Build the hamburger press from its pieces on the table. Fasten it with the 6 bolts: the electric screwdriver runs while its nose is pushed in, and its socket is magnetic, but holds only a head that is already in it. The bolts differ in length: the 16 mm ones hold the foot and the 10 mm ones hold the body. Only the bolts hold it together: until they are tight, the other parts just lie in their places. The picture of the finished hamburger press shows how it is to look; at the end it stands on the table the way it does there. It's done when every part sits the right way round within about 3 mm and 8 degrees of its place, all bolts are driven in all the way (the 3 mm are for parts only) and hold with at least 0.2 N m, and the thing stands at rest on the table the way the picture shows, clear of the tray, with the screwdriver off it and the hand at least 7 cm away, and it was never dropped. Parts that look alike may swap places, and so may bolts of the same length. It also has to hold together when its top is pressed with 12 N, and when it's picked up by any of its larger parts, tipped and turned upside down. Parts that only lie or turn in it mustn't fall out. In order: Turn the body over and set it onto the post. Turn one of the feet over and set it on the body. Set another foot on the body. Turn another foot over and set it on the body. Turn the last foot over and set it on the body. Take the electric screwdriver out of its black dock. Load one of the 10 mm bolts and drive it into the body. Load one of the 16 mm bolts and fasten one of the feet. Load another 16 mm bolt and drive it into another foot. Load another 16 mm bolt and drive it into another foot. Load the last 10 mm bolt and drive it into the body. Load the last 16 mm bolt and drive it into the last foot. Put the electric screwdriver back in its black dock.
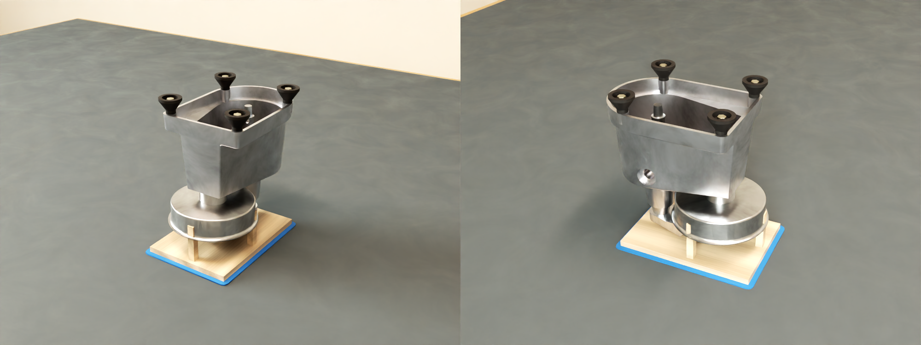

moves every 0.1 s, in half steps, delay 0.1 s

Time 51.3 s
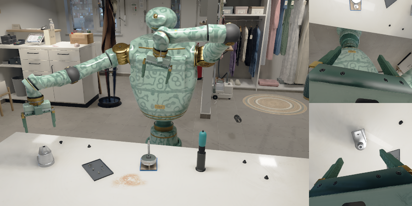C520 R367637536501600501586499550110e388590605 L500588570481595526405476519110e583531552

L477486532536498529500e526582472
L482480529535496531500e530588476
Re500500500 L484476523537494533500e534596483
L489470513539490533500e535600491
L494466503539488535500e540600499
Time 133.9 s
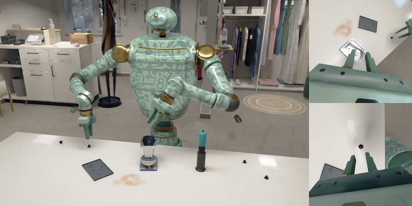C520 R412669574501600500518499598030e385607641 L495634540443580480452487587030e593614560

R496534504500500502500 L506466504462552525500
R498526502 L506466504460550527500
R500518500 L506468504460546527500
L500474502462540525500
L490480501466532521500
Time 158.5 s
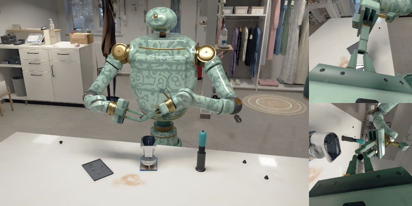C520 R487626540595525483530409530023e409627616 L486627540412546492508532594018e600621570

hold
R500498502
R494496503 L502500500
R483494507 L504500500
R469494509500500502500e485494513 L506502501494502499500
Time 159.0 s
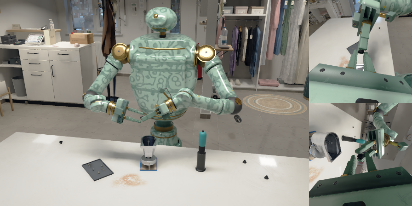C520 R486625541595525483530409530028e409627616 L486627540412546492508532594018e600621570

R455496512497498506505 L508504501488504497500
R436502519493496511500 L506506501478510494500
R422510523488494519497 L504508502468516493500
R413520529484492527500 L502510504457522490500
R411528535481488533500 L499510506447526487500
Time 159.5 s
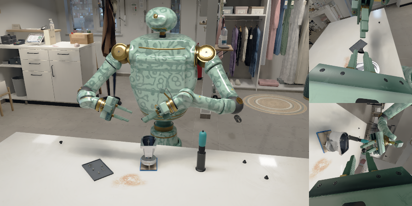C520 R470626545592534483538415537030e401622622 L488629540413548491518549585018e601620570

R406536538479486538500 L497510506441530485500
R406542538478484540500e465466539 L496512506441530483500
R404544538480480540500 L494512505441532483500
R406542538480478540500 L496512506441534483500
R406540538482478541500 L496512506441534483500e493494489
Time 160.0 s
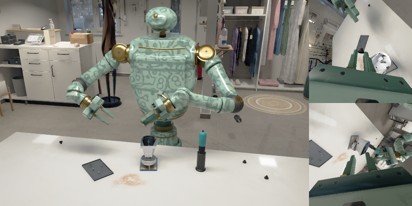C520 R445636555578561487557441558030e390613632 L486632541417555488546579540018e601618567

R404538538484476541500 L498512504443534481500
R404538540484474541500 L497512506445536481500
R402540540486472541500e483470535 L497510506443538481500
R402538538489472539500 L495512508446538479500
R401538536491472539500 L496512506446538479500
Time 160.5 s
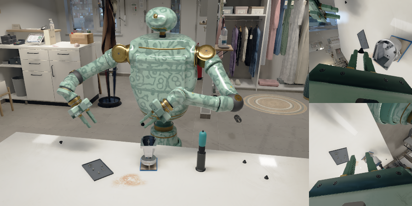C520 R419646565553584491557472578030e383603642 L486635543422561484563574477018e599615564

R402538538493470540500 L496512504448538479500
R402536540495468540500e494482528 L496510506448540479500
R402536540497468538500 L496510506448540477500
R402540540499468538500 L497510506450540478500e485486485
R400540538501470536500 L497514506454540478500
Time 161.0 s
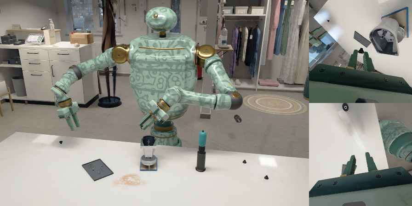C520 R393656575524597497538494592030e381597649 L484639544428567480556537426018e596610559

R405536534501472532500 L498516504458538480500
R417538531502478526500e507512517 L498520504465530483500
R434542526502484518500 L498522504475522488500
R454546520501490512500 L500524504487514493500
R471546514 L502522502494506497500
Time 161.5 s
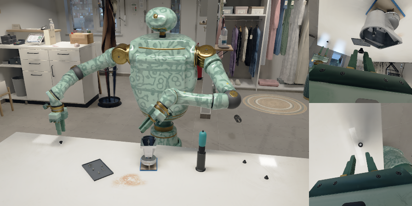C520 R372666582502600501519499598030e382599654 L484644545433570477535503406018e593608556

R485542507 L502518502
R496534502500500502500 L500510500
R500524500 L500504500500500500500
R500514502
hold
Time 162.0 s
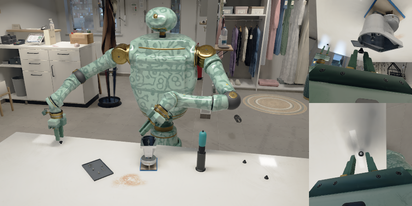C520 R369676584500600501518499598030e385605653 L484648545433570477533501406018e593609557

hold
hold
hold
R500500500
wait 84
L500500500
R500504500 L500502500
R500508500 L500506502
R502514500 L500510502
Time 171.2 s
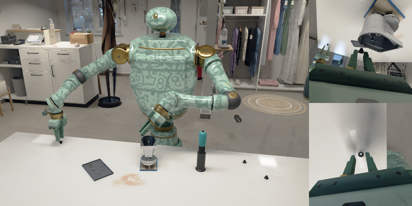C520 R369677584500600501518500598030e385605653 L484648545433570477533501406018e593609557

R502516502 L500512500
R502516502 L500510500
R502514502 L500508502
R502508500 L500506502
hold
